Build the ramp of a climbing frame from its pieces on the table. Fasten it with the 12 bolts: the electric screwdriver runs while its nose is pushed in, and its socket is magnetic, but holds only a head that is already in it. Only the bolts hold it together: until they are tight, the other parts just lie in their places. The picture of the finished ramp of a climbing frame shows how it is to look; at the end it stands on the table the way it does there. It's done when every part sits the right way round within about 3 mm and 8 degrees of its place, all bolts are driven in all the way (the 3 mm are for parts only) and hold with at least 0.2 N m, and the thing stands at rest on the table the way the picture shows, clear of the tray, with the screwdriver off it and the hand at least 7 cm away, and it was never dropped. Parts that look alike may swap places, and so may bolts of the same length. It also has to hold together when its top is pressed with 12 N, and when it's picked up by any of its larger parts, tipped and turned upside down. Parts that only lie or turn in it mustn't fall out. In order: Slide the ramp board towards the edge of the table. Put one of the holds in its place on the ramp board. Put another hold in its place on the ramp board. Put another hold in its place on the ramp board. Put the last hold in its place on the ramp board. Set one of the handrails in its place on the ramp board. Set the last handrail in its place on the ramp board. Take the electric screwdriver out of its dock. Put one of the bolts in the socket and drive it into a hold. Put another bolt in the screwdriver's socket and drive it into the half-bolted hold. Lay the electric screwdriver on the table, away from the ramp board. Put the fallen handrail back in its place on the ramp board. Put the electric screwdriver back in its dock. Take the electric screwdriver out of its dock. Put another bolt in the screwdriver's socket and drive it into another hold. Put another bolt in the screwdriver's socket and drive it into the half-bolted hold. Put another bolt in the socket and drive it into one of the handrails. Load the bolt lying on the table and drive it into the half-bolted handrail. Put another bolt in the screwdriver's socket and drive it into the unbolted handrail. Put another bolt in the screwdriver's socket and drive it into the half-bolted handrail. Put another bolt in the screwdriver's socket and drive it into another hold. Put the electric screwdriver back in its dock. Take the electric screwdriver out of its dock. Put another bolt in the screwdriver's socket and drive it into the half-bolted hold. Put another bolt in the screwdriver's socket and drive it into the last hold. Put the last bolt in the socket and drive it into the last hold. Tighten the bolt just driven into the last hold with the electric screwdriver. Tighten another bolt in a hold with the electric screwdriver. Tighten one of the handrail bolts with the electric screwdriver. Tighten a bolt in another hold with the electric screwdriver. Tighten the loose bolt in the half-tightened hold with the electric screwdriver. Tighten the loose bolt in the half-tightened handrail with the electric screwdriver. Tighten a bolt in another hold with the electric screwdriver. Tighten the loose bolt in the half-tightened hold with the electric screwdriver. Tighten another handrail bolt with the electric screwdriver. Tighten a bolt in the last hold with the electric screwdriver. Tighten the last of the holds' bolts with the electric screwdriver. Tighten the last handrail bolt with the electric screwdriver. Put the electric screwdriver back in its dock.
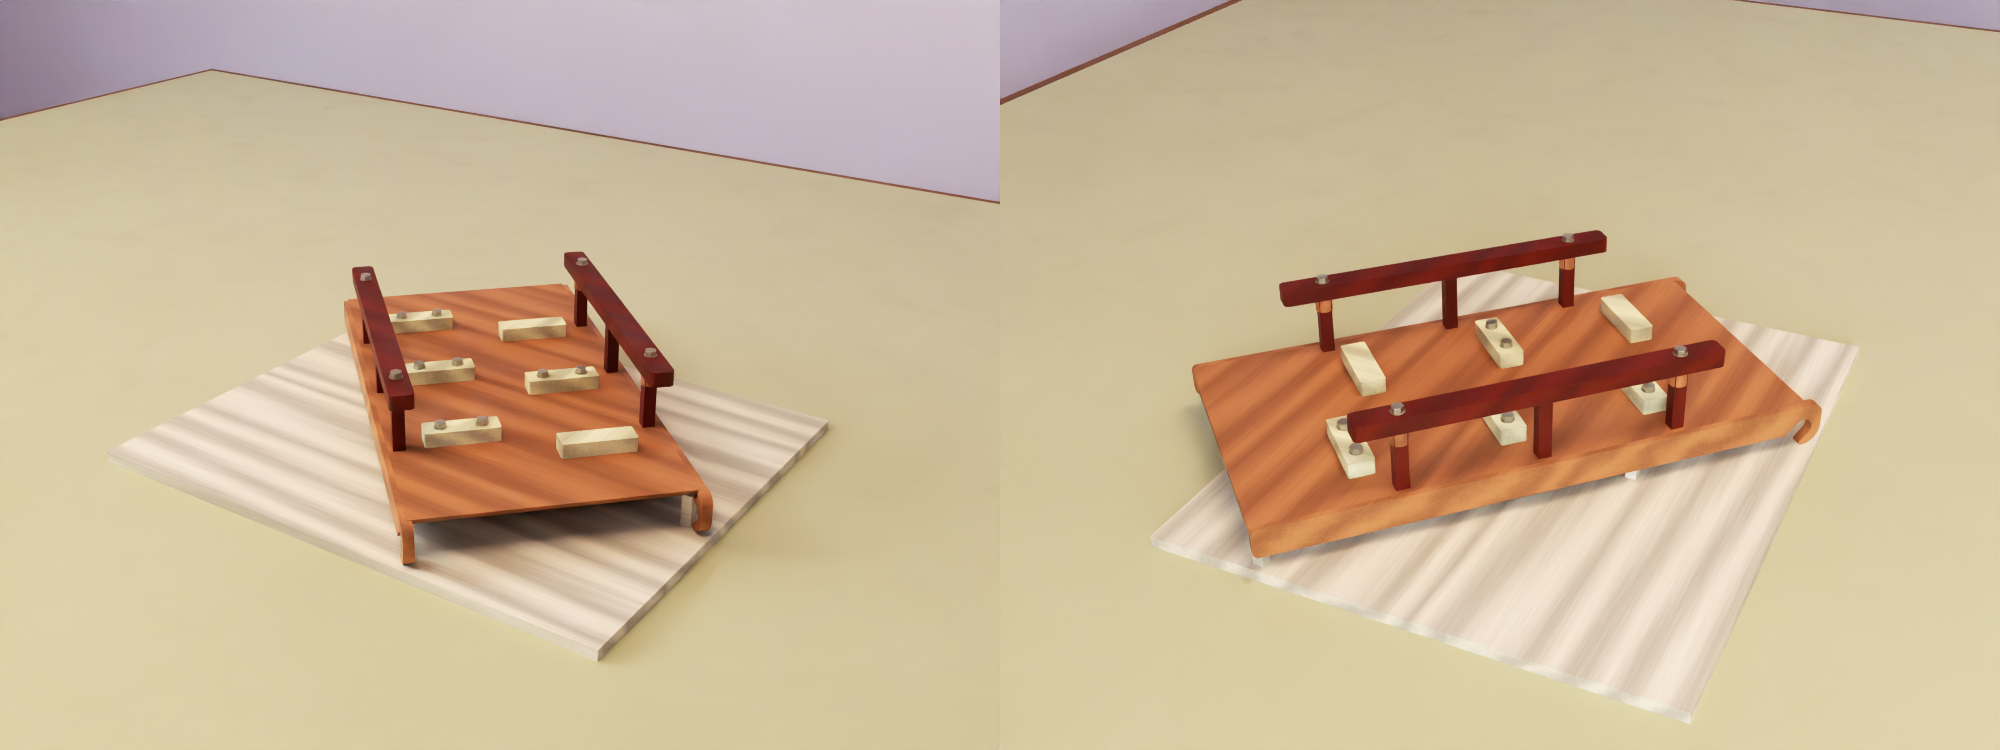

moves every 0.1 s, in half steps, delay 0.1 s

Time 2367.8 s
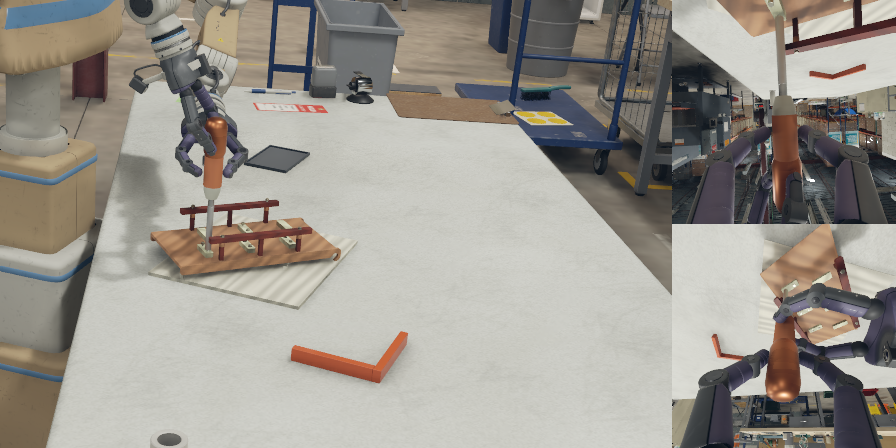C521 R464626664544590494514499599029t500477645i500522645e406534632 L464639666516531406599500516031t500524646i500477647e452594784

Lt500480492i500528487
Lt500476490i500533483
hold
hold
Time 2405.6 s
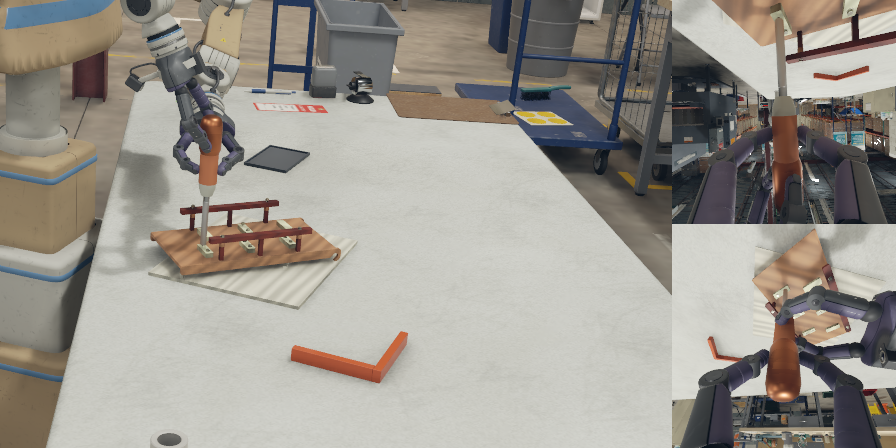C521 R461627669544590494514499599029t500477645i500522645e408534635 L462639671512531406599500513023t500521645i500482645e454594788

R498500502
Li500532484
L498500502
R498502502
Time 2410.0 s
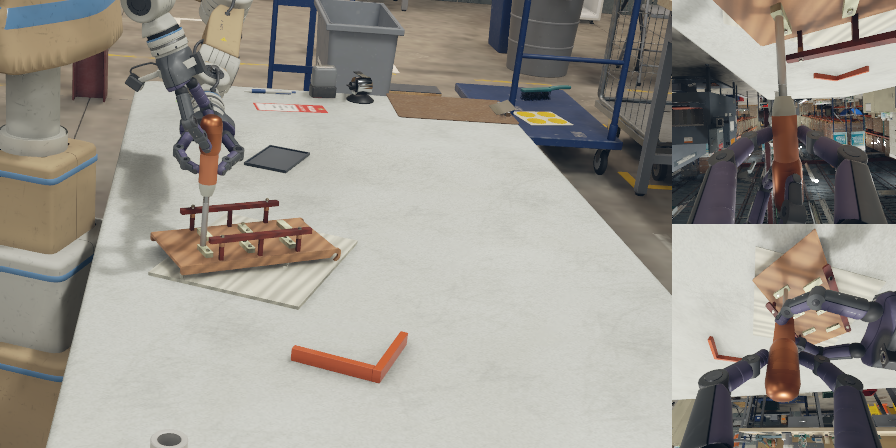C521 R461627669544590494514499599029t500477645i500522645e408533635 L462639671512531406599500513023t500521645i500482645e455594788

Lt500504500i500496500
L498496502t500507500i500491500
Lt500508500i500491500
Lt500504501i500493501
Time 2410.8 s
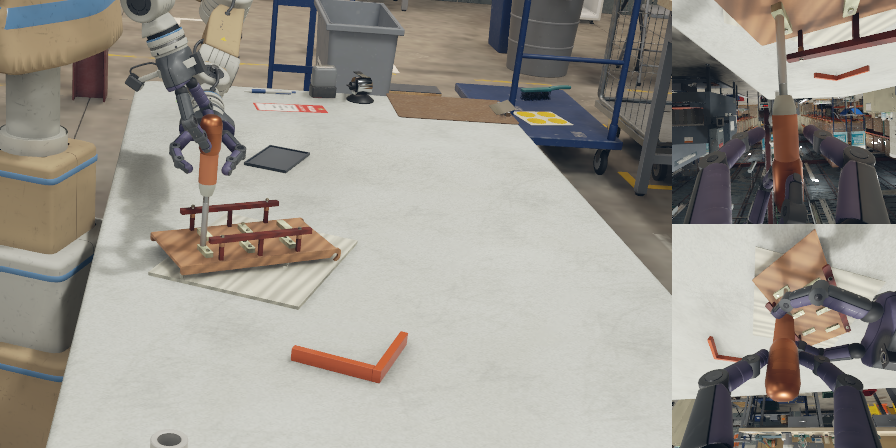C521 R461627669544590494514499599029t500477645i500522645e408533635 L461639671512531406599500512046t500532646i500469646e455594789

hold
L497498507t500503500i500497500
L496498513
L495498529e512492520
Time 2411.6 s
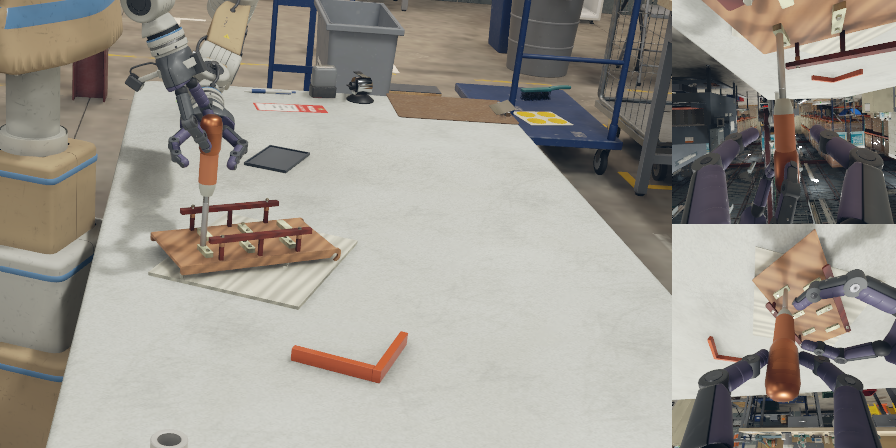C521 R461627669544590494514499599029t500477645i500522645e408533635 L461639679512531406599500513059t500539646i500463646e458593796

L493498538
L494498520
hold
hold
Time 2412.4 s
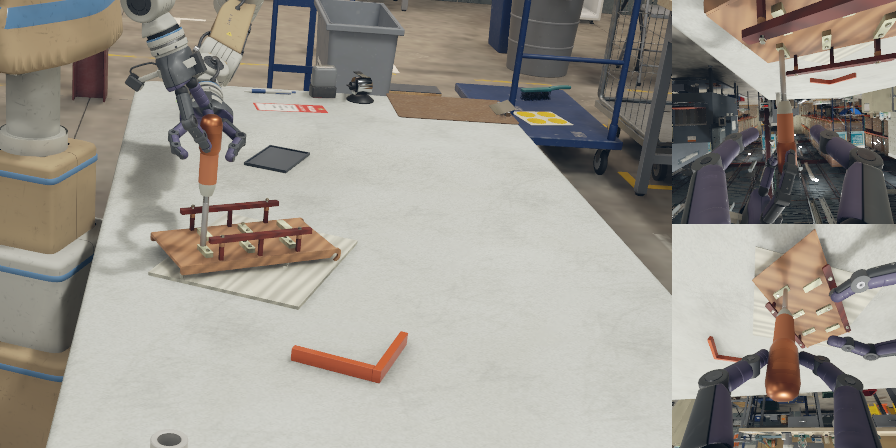C521 R461627669544590494514499599029t500477645i500522645e408533635 L459639688512531406599500512059t500539646i500463646e460593804

hold
hold
L498498502
hold
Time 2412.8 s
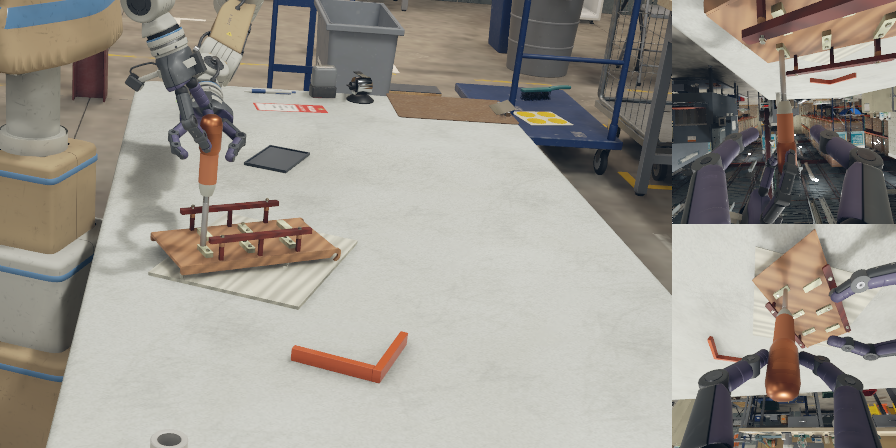C521 R461627669544590494514499599029t500477645i500522645e408533635 L459639688512531406599500512059t500539646i500463646e460593804

hold
hold
hold
hold
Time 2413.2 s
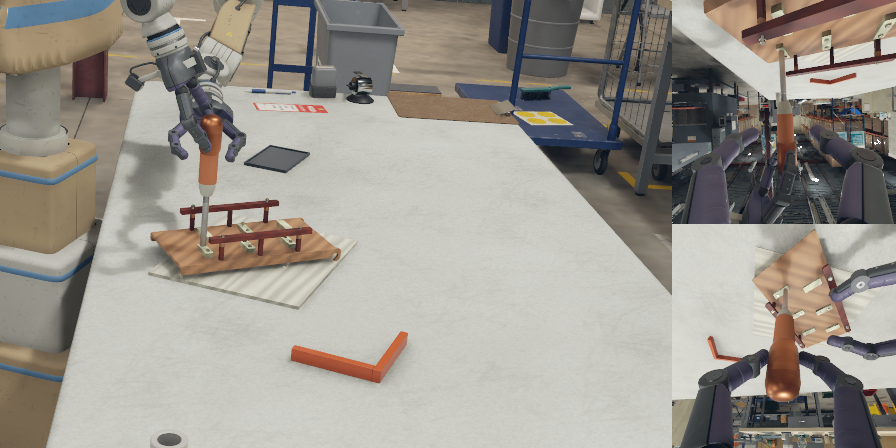C521 R461627670544590494514500599029t500477645i500522645e408533635 L459639688512531406599500512059t500539646i500463646e460593804

hold
hold
hold
hold
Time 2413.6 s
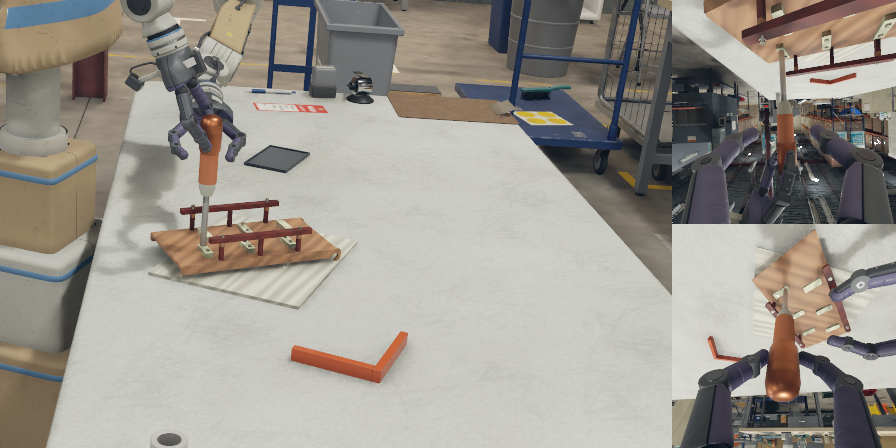C521 R461627669544590494514499599029t500477645i500522645e408533635 L459639688512531406599500512059t500539646i500463646e460593804

hold
hold
hold
hold
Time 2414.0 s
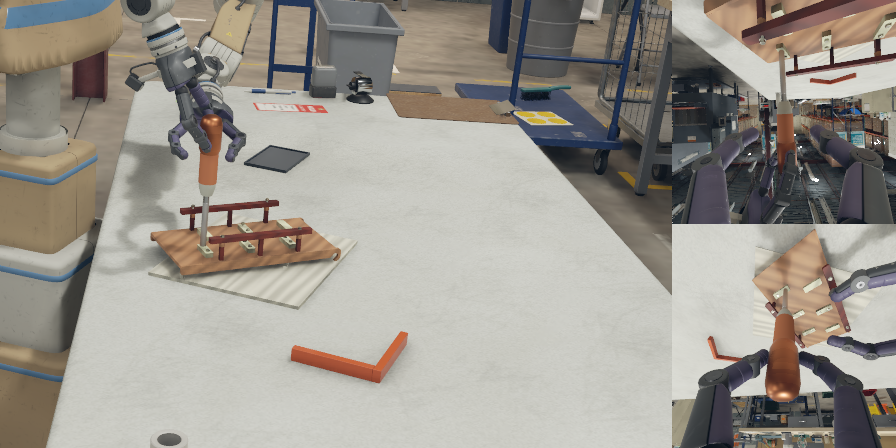C521 R461627669544590494514499599029t500477645i500522645e408533635 L459639688512531406599500512059t500539646i500463646e460593804

hold
hold
hold
hold
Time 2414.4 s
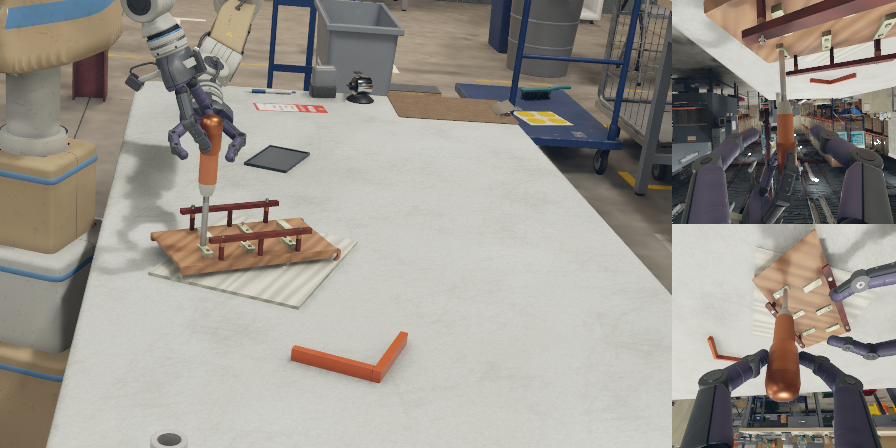C521 R461627669544590494514499599029t500477645i500522645e408533635 L459639688512531406599500512059t500539646i500463646e460593804

hold
hold
hold
hold
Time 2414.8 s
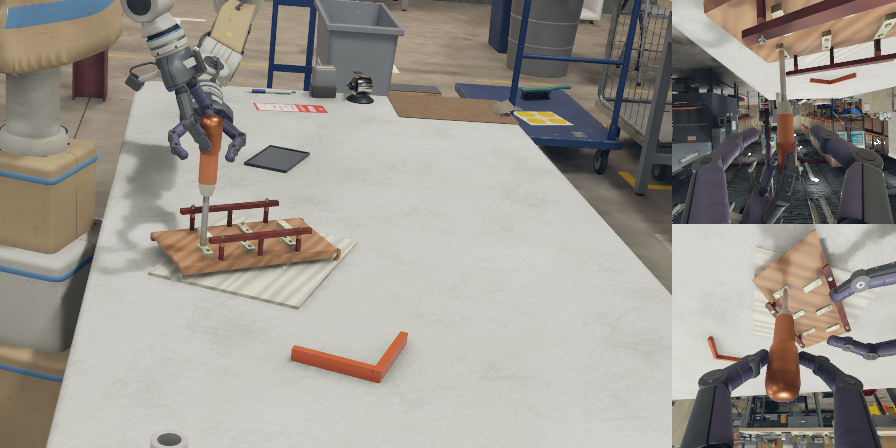C521 R461627669544590494514499599029t500477645i500522645e408533635 L459639688512531406599500512059t500539646i500463646e460593804

hold
R498486502
R498460502
R500444502i500468485
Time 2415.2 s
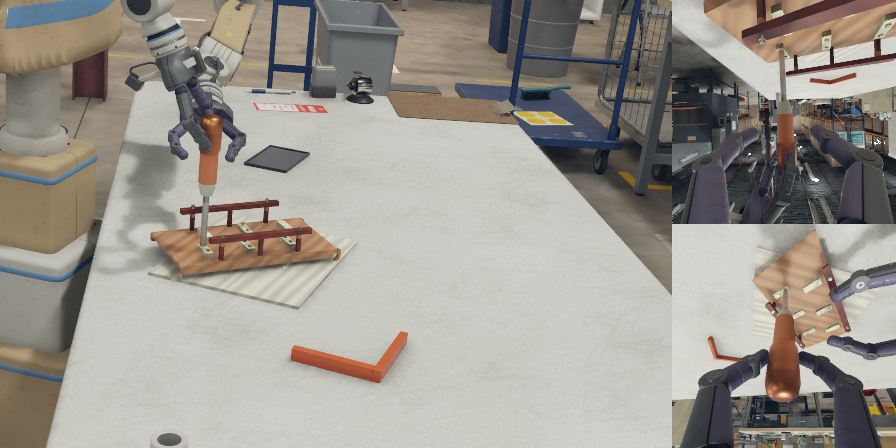C521 R461627669544590494514500599029t500476645i500522645e408533635 L459639688512531406599500512059t500539646i500463646e460593804

R498462502t500523490
R498484502
hold
hold
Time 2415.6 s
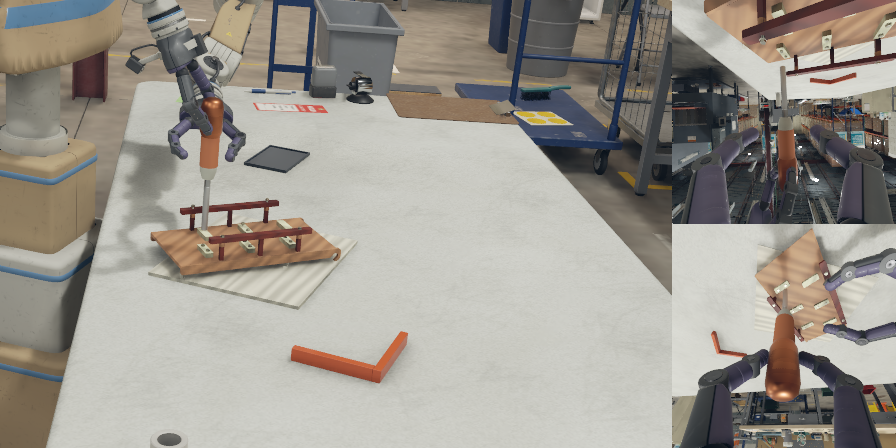C521 R461620669544590494514499599029t500477645i500522645e406529635 L459639688512531406599500512059t500539646i500463646e460593804

hold
hold
hold
hold
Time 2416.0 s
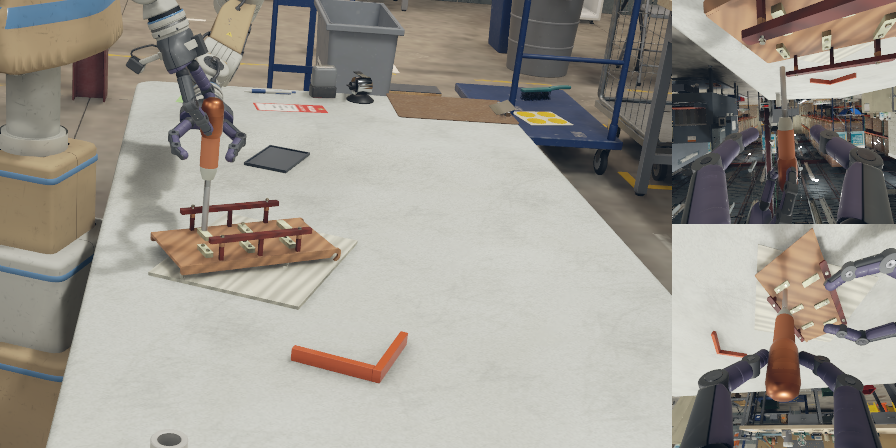C521 R461620669544590494514499599029t500477645i500522645e406529635 L459639688512531406599500512059t500539646i500463646e460593804

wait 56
R496492503 L499496504
R496490503 L498494509
R497476505e495484507 L497490525500502500500
R498460509 L492486546500506500500
R492450524 L491480569500510498500
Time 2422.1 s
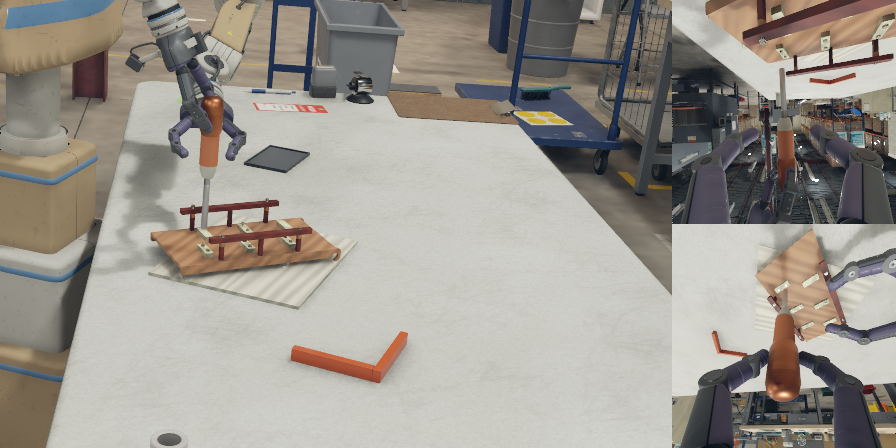C521 R461619669544590494514499599029t500477645i500522645e405528635 L459639689512531406599500512059t500539646i500463646e461592806

R485452541498500500500 L487476584500512498500e516470574
R477464563 L489474592500512500500
R472480579 L489474594500512500500
R472494579 L490476587498512500500
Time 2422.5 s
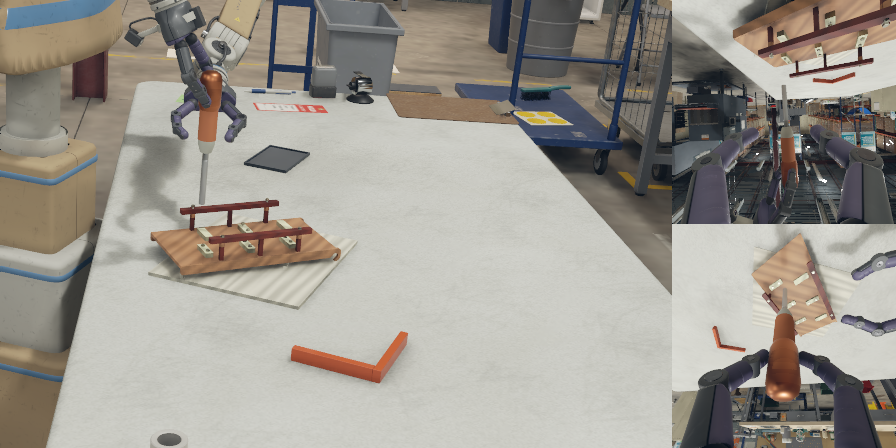C521 R460611675544590494514500599029t500477645i500522645e405521641 L457635703506532405600499506059t500539646i500463646e464587821

R475502564 L491478573498510500500e496468566
R482508544 L494484552498508500500
R490512520 L495490525500506500500
R493512507 L496494509
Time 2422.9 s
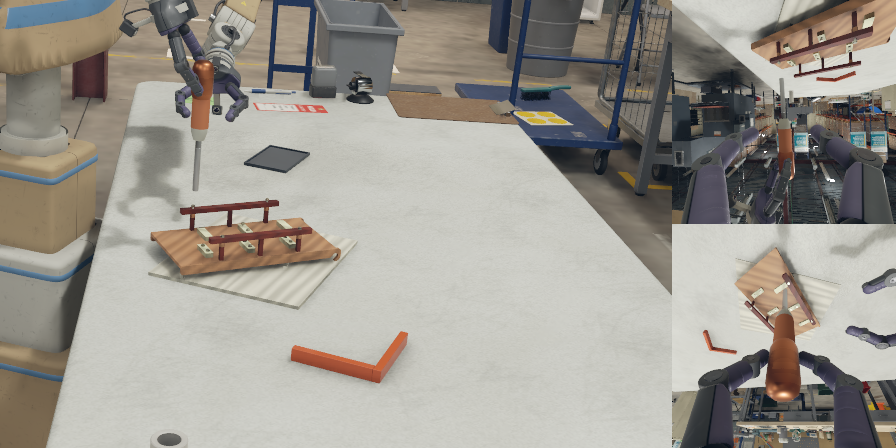C521 R455610689544590493514501599029t500477645i500522645e410518653 L456631720500531405600500500060t500539646i500463646e463581835

R496510499e507504503
R496504499
R496500501
hold
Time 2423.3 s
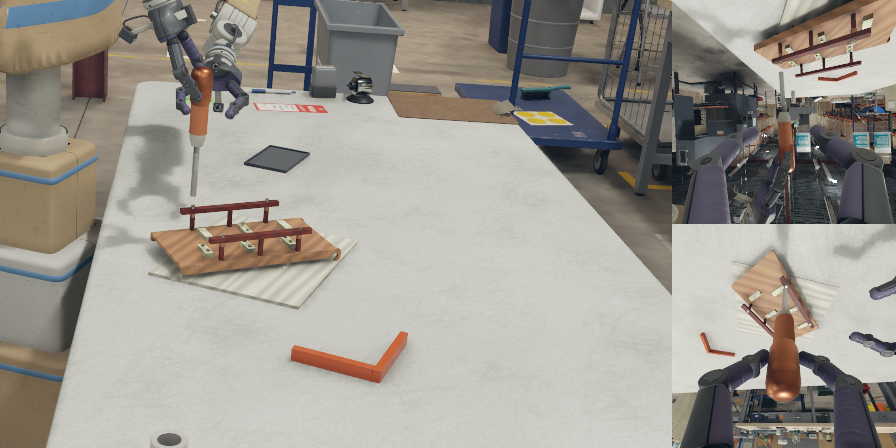C521 R454613691544590493514500599029t500477645i500522645e412519654 L456630722498531405600500498060t500539646i500463646e463580837

L498498500
hold
hold
hold
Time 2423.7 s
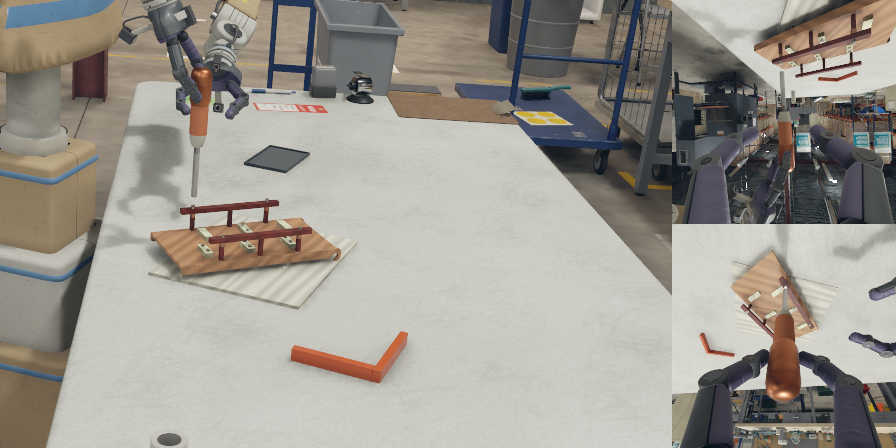C521 R454614691544590493514500599029t500477645i500522645e412519654 L456631722498531405600500498060t500539646i500463646e463580837

hold
hold
hold
hold
hold
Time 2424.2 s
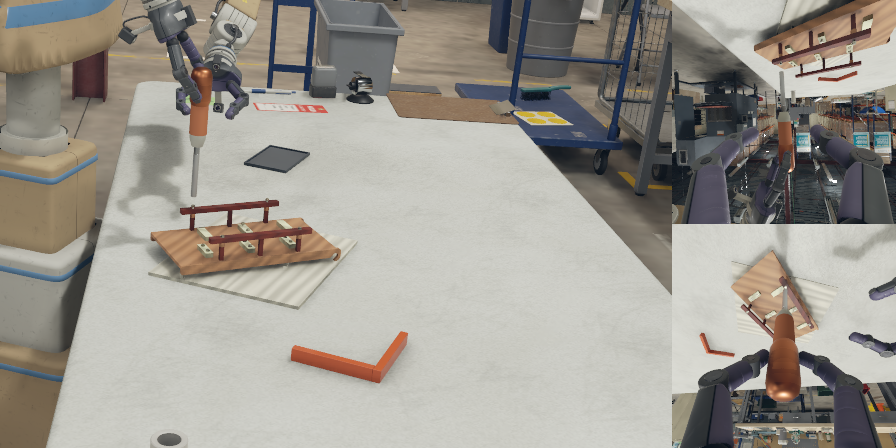C521 R454614691544590494514500599029t500477645i500522645e412519654 L456631722498531405600500498060t500539646i500463646e463580837

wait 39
R497496496502500500500
R497496493506500499500
R494498479514500497500
R493500463522500498500
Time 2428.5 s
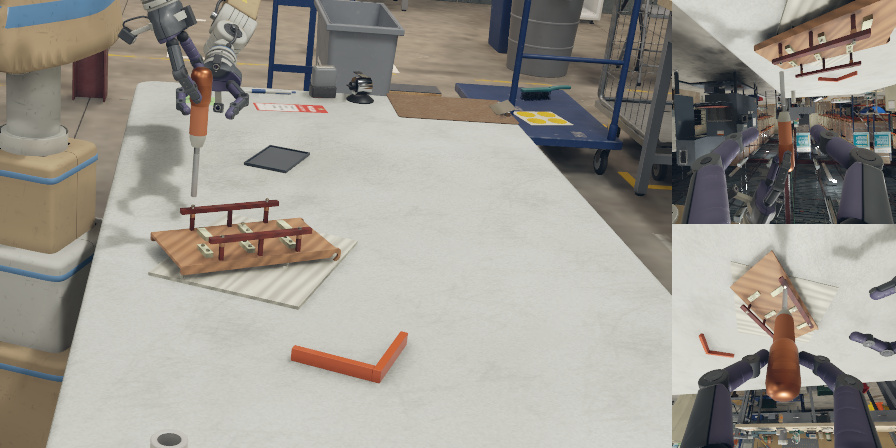C521 R454614690544590495514499599029t500477645i500522645e412520652 L456631722498531405600500498060t500539646i500463646e463580837

R491504451528500497500
R488506447530500496500
R488508449529500494500
R490508459528500495500
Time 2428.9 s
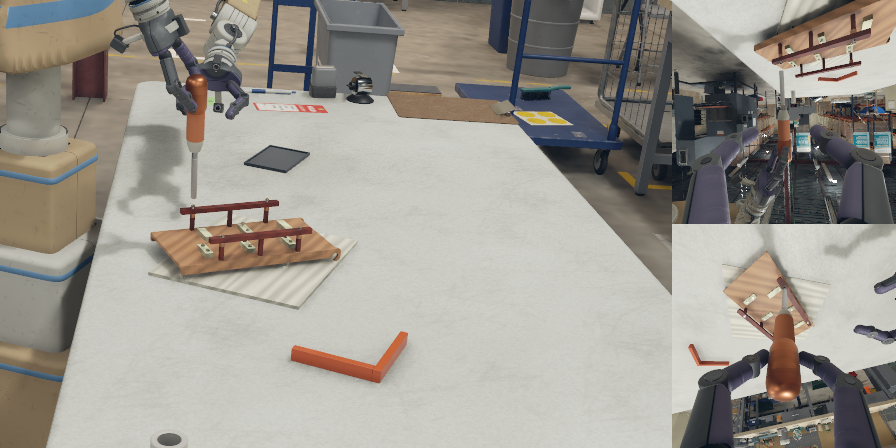C521 R453615683546589509514483598029t500477645i500522645e401528631 L456631722498531405600500498060t500539646i500463646e463580837

R495506472520500496500
R497502484512500498500
hold
hold
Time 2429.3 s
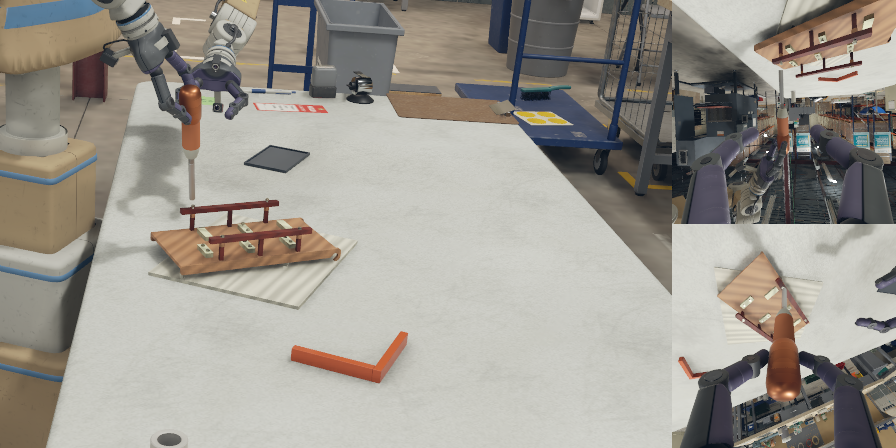C521 R452617676548584524513466593029t500477645i500522645e389538618 L456631722498531405600500498060t500539646i500463646e463580837

hold
hold
hold
hold
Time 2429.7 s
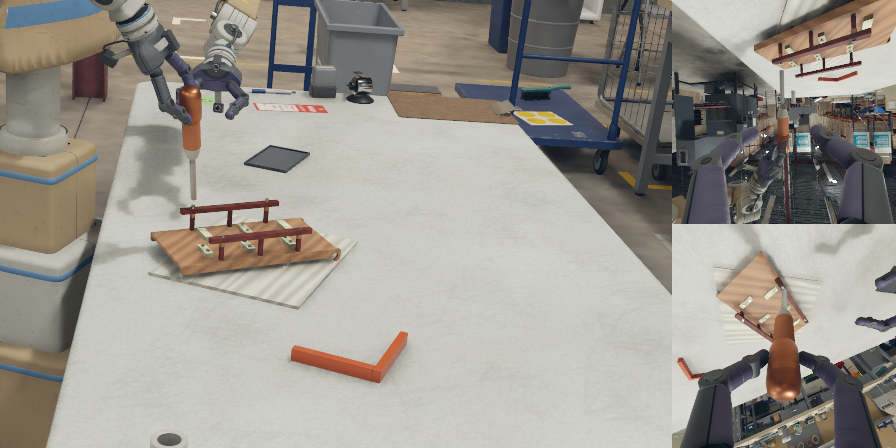C521 R452617676548584524513466593029t500477645i500522645e388539618 L456631722498531405600500498060t500539646i500463646e463580837

hold
hold
hold
hold
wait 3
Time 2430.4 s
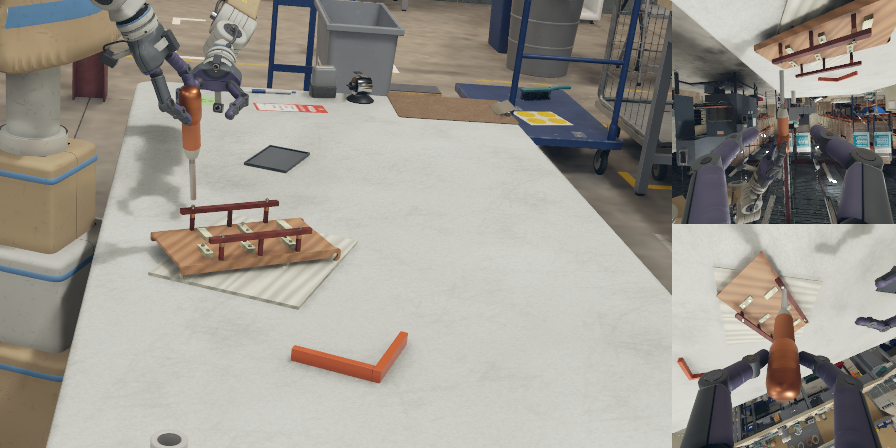C521 R452617676548584524513466593029t500477645i500522645e388539618 L456631722498531405600500498060t500539646i500463646e463580837

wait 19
R496498503t500523491
R496502503
R498508502
R498510500
R496508501
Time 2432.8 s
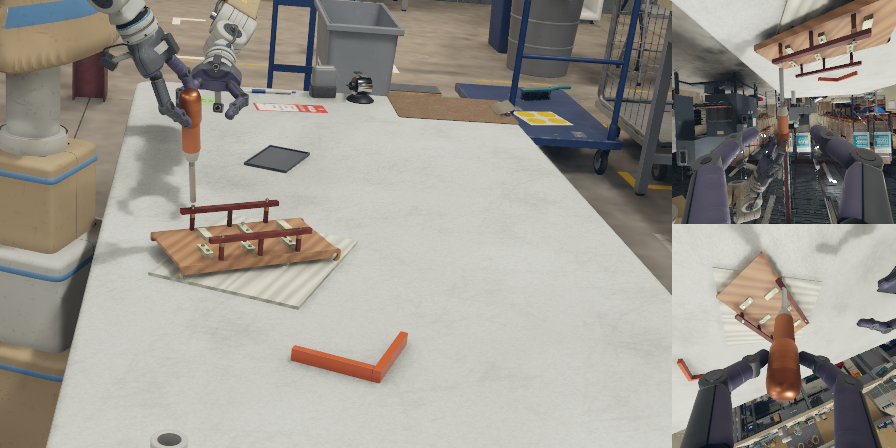C521 R452618676548584524513466593029t500477645i500522645e389539618 L456631722498531405600500498060t500539646i500463646e463580837

R496504503
hold
R499498504
R501494514492500500500e529478523
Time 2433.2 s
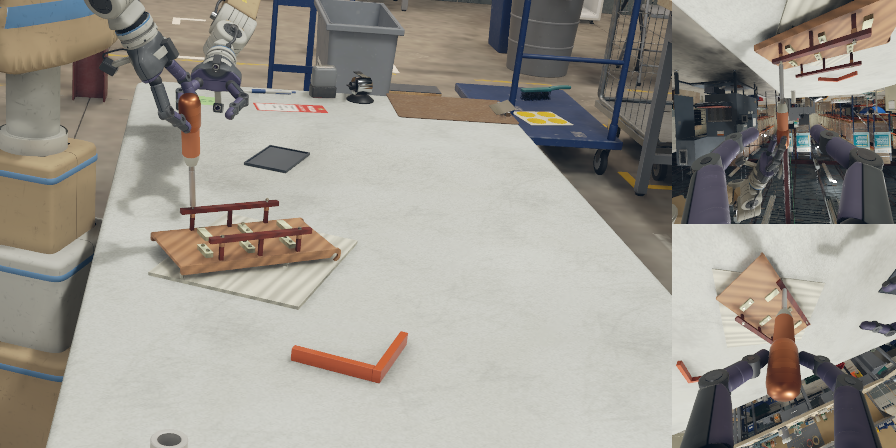C521 R452620676548584524513466593029t500477645i500522645e389541618 L456631722498531405600500498060t500539646i500463646e463580837

R503490528484500501500
R504488542476500504500
R505488550472500505500
R506490552470500504500
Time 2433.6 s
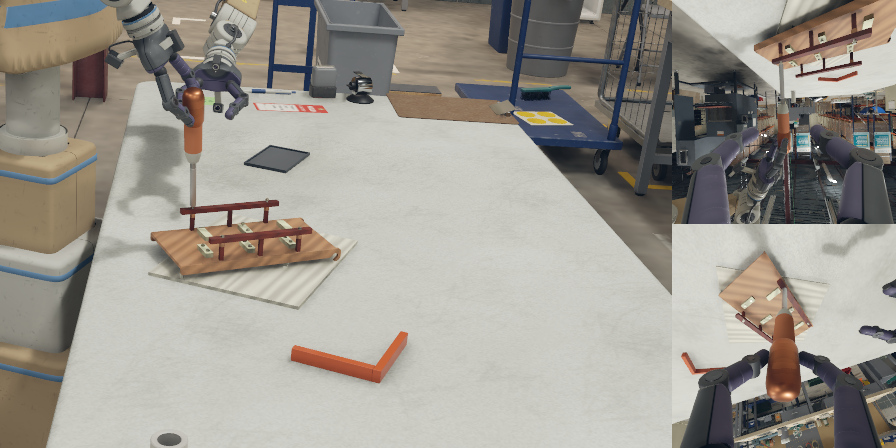C521 R453619681547587514514478597029t500477645i500522645e398534626 L456631722498531405600500498060t500539646i500463646e463580837

R503492548470500504500
R502494540474500503500
R500498531480502502500
R499502516
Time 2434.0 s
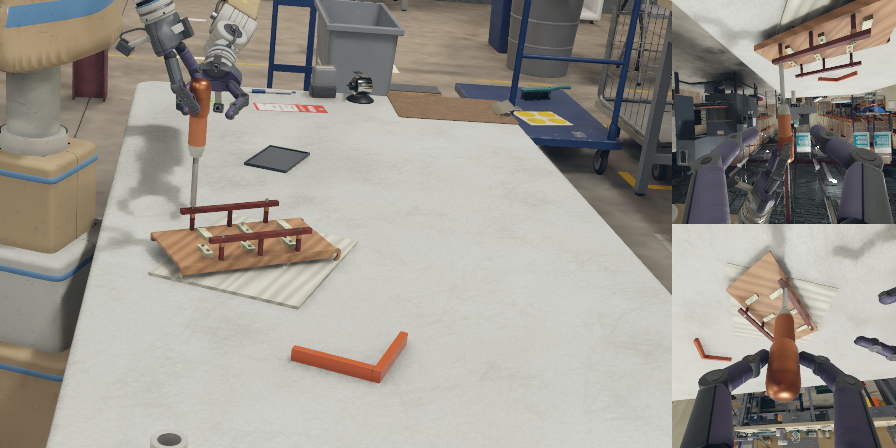C521 R454618690545589496514497599029t500477645i500522645e412524648 L456631722498531405600500498060t500539646i500463646e463580837

R499506506496500501500
R498508498
R497508496
R496506499
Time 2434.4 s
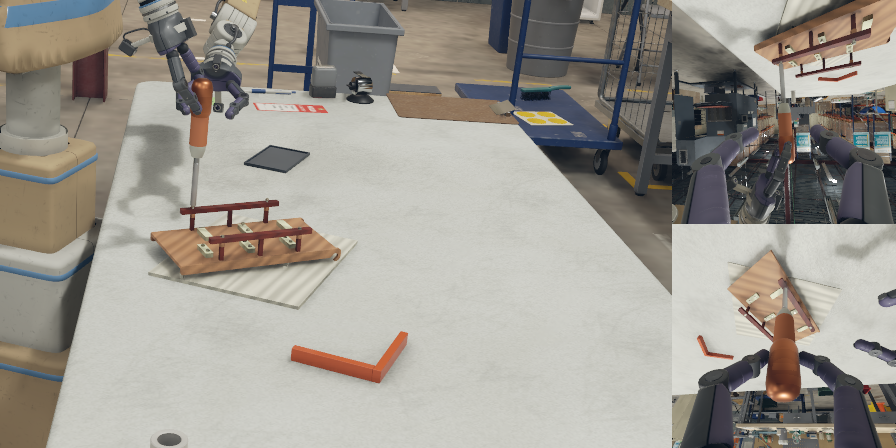C521 R455619691545589493514500599029t500477645i500522645e416523655 L456631722498531405600500498060t500539646i500463646e463580837

hold
hold
hold
R495498497
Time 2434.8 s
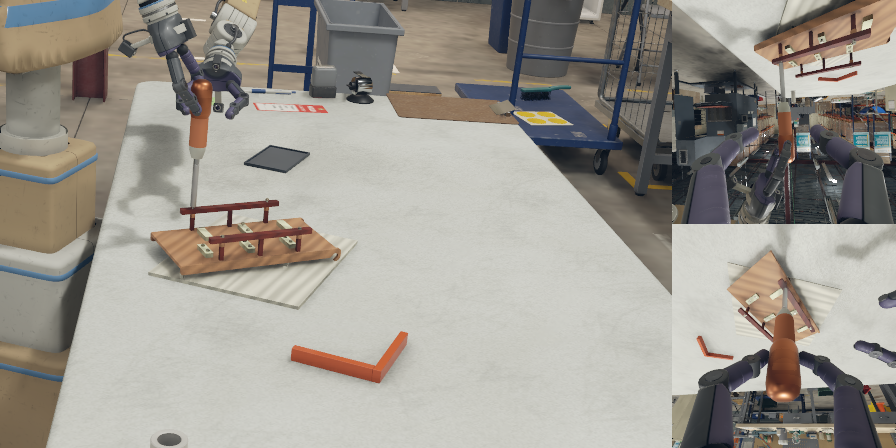C521 R454619691545589493514500599029t500477645i500522645e416524655 L456631722498531405600500498060t500539646i500463646e463580837

R495494497
R498494498
R498496498
Re498498498
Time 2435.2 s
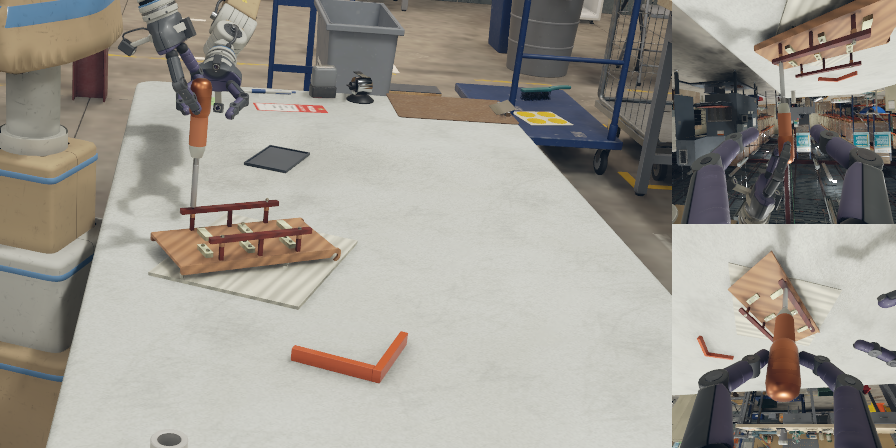C521 R454618691544589493514500599029t500477645i500522645e415523655 L456631722498531405600500498060t500539646i500463646e463580837

hold
hold
hold
hold
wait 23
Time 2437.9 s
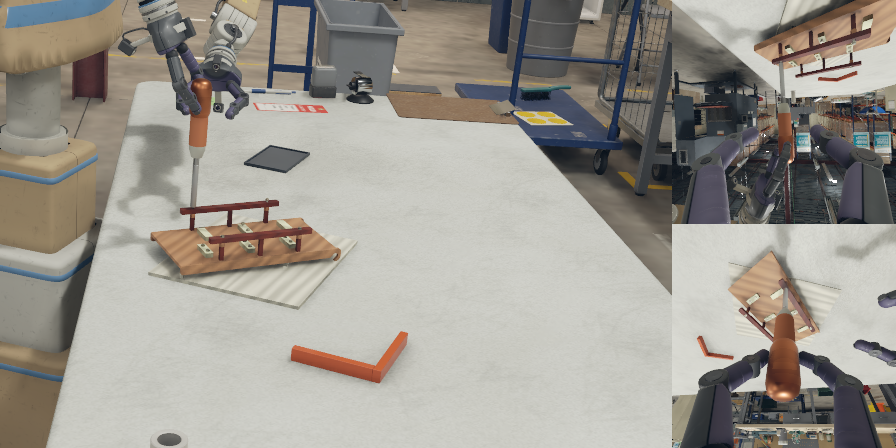C521 R454618691544589494514500599029t500477645i500522645e415523655 L456631722498531405600500498060t500539646i500463646e463580837

hold
hold
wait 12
L497498496t500498500i500503500
L496496491t500491499i500512499
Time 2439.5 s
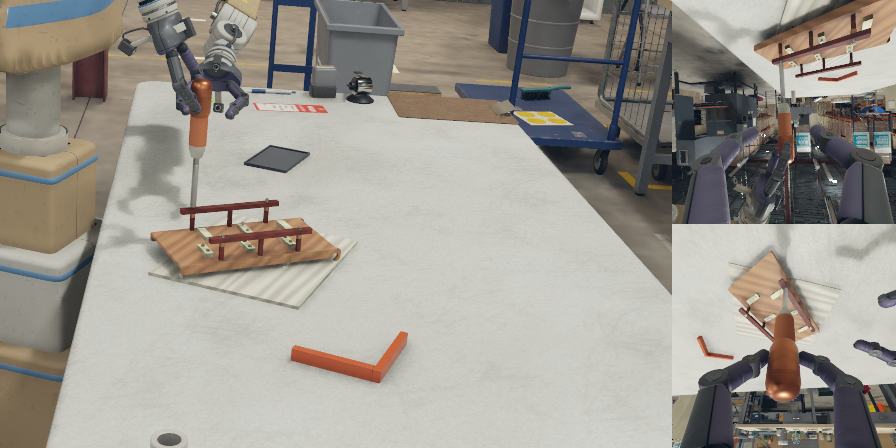C521 R454618691544589494514500599029t500477645i500522645e415523655 L456631722498531405600500498059t500539646i500463646e463580837

L497496474t500484497i500523495
L496498448t500499500i500499500
L496498427t500506501
L496498413
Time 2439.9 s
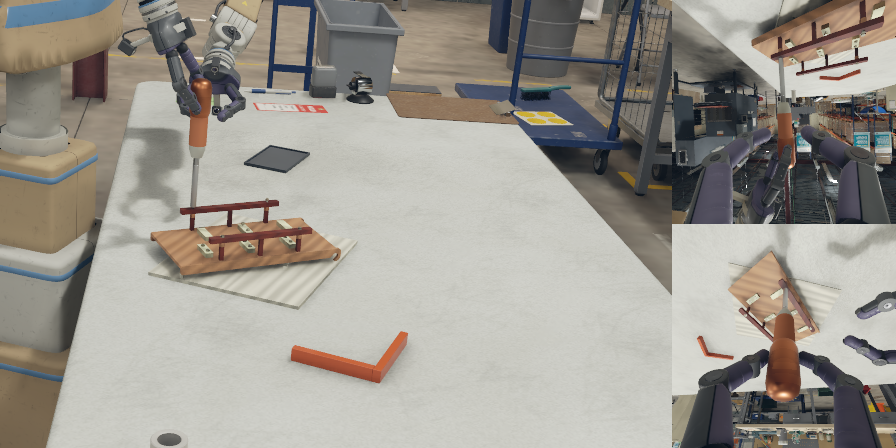C521 R454618691544589493514500599029t500477645i500522645e415523655 L455631714497531405600500497039t500530645i500474645e464581832

L497498417500498500500t500500501i500498501e507510419
L496498427
L497494442
L498496456
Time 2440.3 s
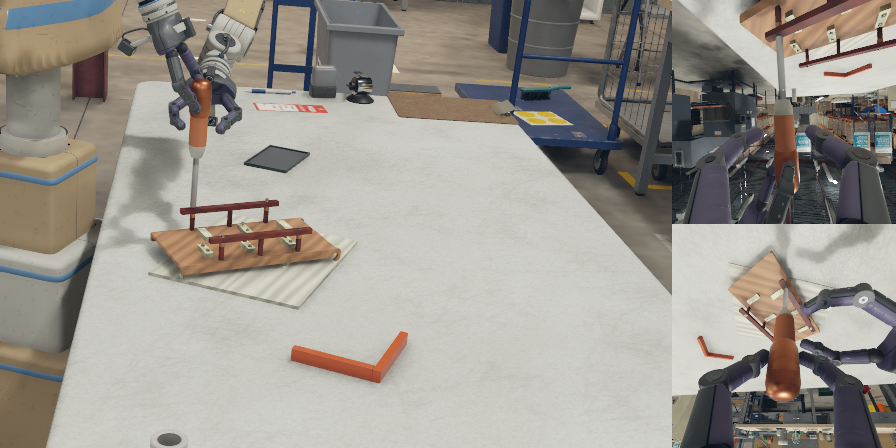C521 R454618691544589494514500599029t500477645i500522645e415523655 L455631698498531405600500498049t500533646i500468647e465583816

L496498470
L497498484
L499498492
hold
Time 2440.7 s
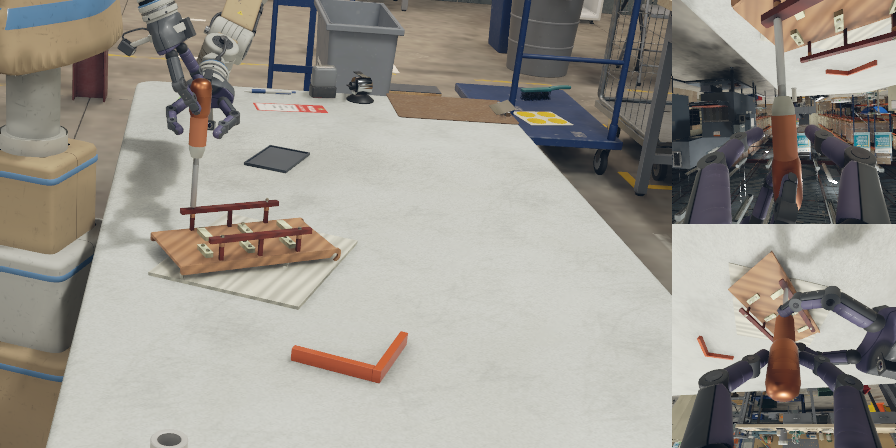C521 R454618691544589494514500599029t500477645i500522645e415523655 L455631693498531405600500498047t500532646i500468647e465584810

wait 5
Lt500499500
Lt500495499i500506499
Lt500491498i500512498
Lt500484496i500523494
Lt500477492i500532487
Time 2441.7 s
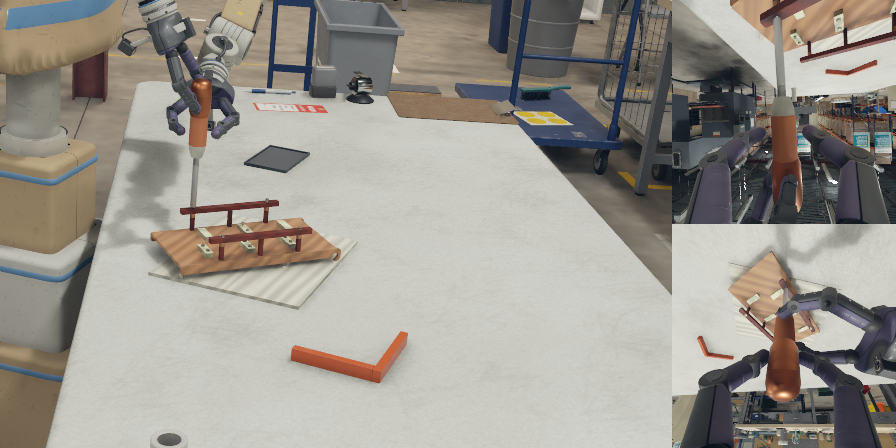C521 R454618691544589494514500599029t500477645i500522645e415523654 L455631692498531405600500498038t500528645i500473646e465585809

Lt500504502i500495502
Lt500503502i500498502
Lt500496499i500508498
Lt500487496i500519494
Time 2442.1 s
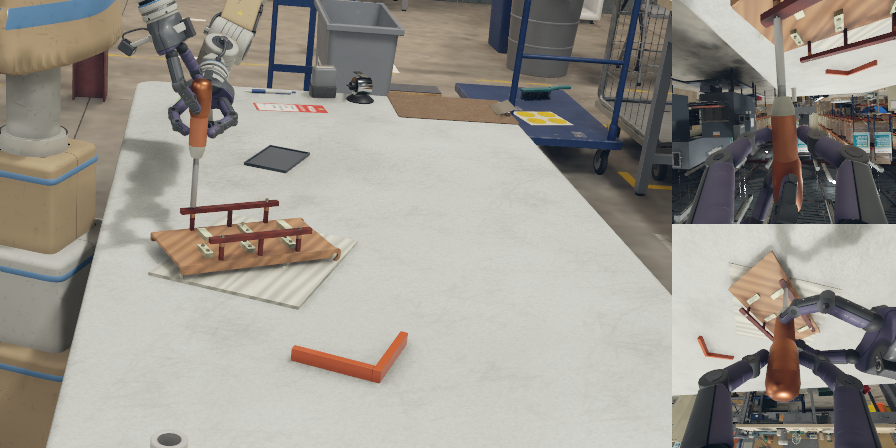C521 R454618691544589494514500599029t500477645i500522645e415523654 L455631692498531405600500498029t500524646i500478646e465585809

R498498500 Lt500486495i500521492
Lt500486495i500521492
L498496502t500479491i500530485
Li500531485
Lt500477490i500532484
hold
Li500533484
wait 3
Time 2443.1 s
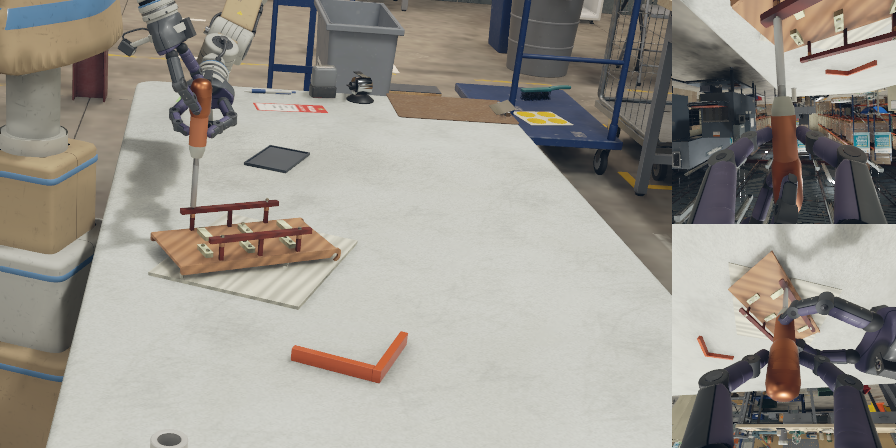C521 R454618691544589494514500599029t500477645i500522645e415523654 L455631692498531405600500498023t500520645i500481645e465584809

hold
hold
hold
Li500533483
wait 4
R496500503 L498498500
R496502503 L498500500
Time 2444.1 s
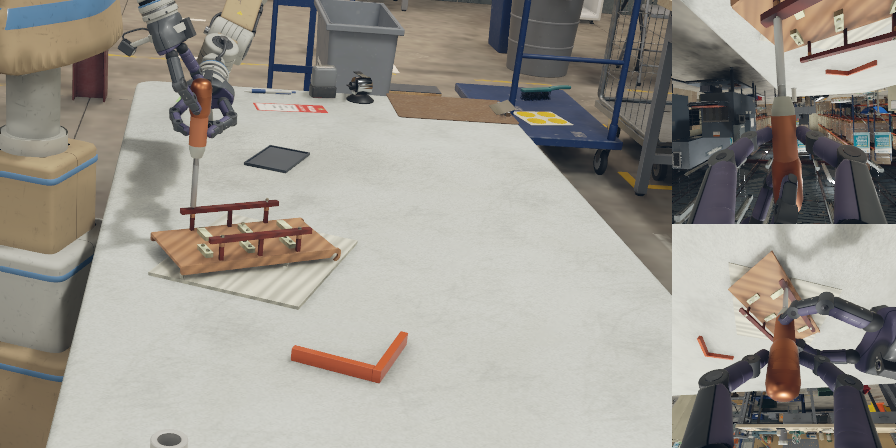C521 R454618691544589494514500599029t500477645i500522645e415523654 L455631692498531405600500498023t500520645i500481645e465584809

R496504503 L498502500
R498506500 L498504500
Lt500478491
hold
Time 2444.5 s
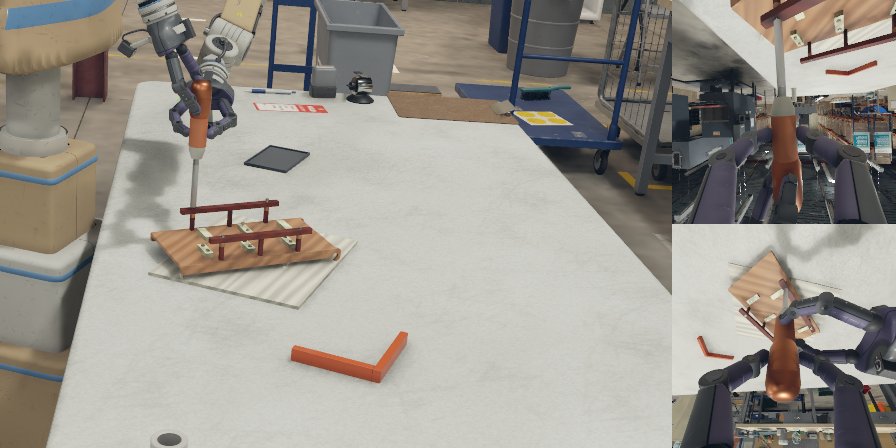C521 R454619691545589493514500599029t500477645i500522645e415523655 L455631692498531405600500498023t500520645i500481645e464585809

R498502502
hold
hold
R496502501
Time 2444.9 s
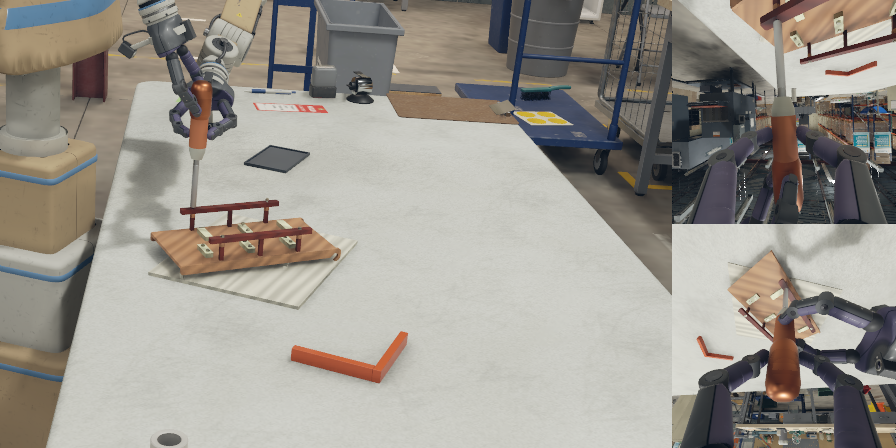C521 R454619691545589493514500599029t500477645i500522645e415524655 L455632692498531405600500498023t500521645i500481645e464585809

L496500501
hold
L498500500
hold
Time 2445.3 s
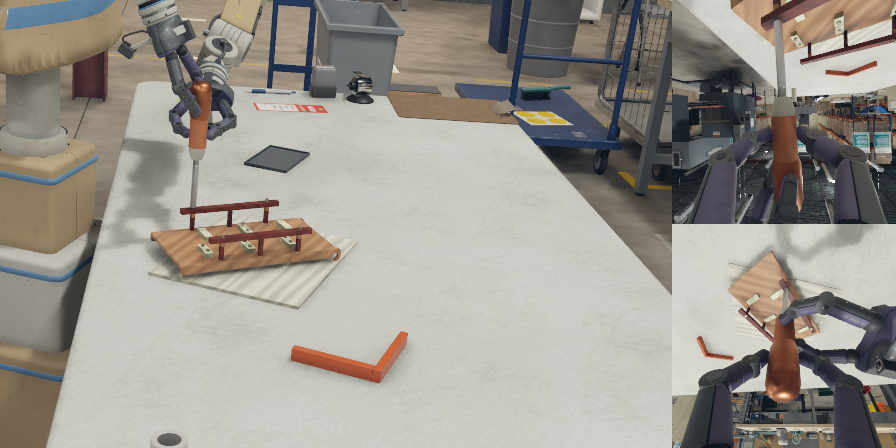C521 R454619691545589493514500599029t500477645i500522645e415524655 L455632692498531405600500498023t500521645i500481645e464585809

hold
L498500498
hold
hold
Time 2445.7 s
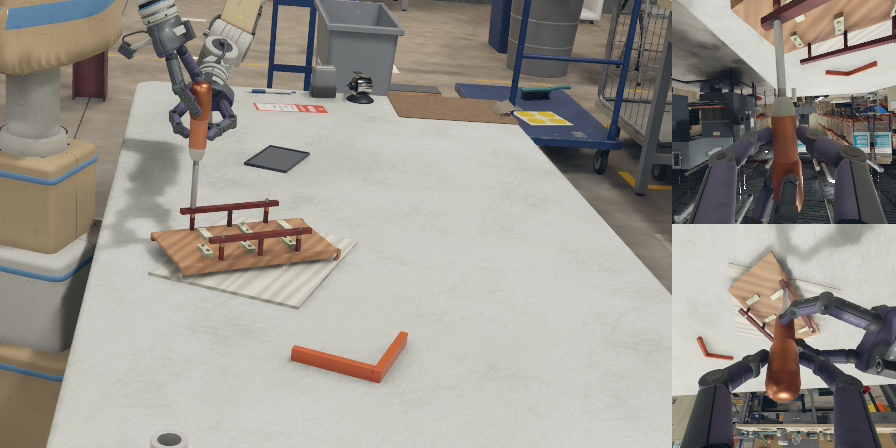C521 R454619691545589493514500599029t500477645i500522645e415524655 L455632692498531405600500498023t500521645i500481645e464585809

hold
L498500500
hold
R496502503
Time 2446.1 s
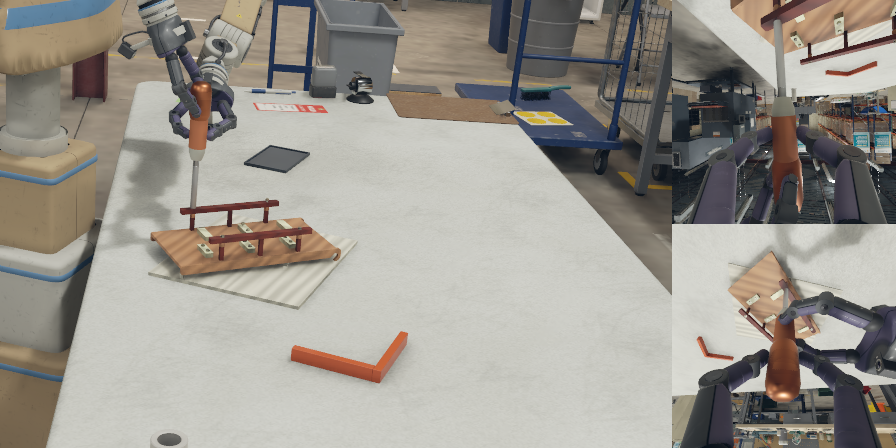C521 R454619691545589493514500599029t500477645i500522645e415524655 L455632692498531405600500498023t500521645i500481645e464585809

hold
hold
hold
R498502502
